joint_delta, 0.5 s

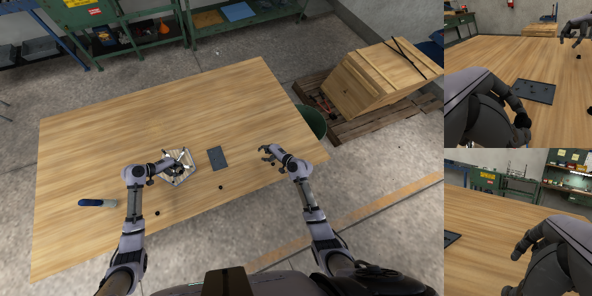R joints -9 21 99 60 -43 -17, 456 -265 96, 15 48 -86, 96 15 25, 21, tips 15 21 124, 23 72 125, 5 44 74, -11 40 66, -27 38 59. L joints -1 16 101 63 -80 -26, 404 188 126, -28 -45 -84, -78 63 -7, 4, tips 16 -34 124, 22 -62 125, 5 -44 65, -12 -42 58, -28 -39 53. Torso joints 563. Base. Camera 215 -7 890, 36 -4 -93, -12 -99 0

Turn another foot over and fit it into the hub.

R518491478248460624499t500500500i500500500m500500500r500500500l500500500 L471509544425486339496t501495499i500505499m500500500r500500500l500501500
